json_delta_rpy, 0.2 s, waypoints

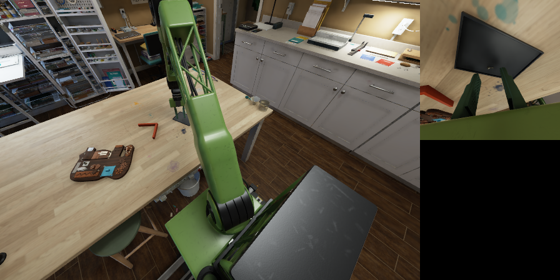R 704 -187 26, -33 19 -93, -50 -86 0, 40. Base. Camera -2 145 710, 48 -41 -78, -65 -76 0

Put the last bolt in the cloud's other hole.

{"arm": {"position": {"x": -1.4, "y": -0.6, "z": 0.1}, "rotation": {"roll": 4.5, "pitch": 8.3, "yaw": 12.9}}, "base": {"forward": 0.0, "left": -0.1, "turn_left": 0.0}}
